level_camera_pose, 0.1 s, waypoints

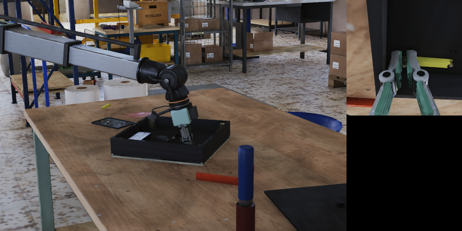R 39 541 1710, 20 98 -2, 19 -2 98, 6. Base. Camera 583, -1 25 97, 100 2 0
R510635678520598498519498598006 B500500500

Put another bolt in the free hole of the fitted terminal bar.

R510635678520598498519498598000 B500499500
